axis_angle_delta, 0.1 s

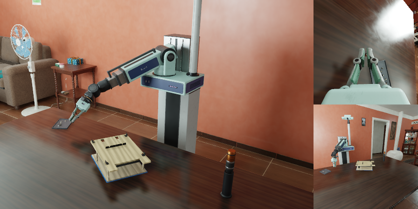R 645 -265 82, 80 -4 -60, 32 -81 49, 6. Base. Camera 1731 1055 792, -78 -52 -35, -56 83 3

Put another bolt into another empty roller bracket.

position: 2.8 6.0 1.2; rotation: -0.67 0.49 0.56 12.2; gripper: 0.5
base: 0.0 0.0 0.0
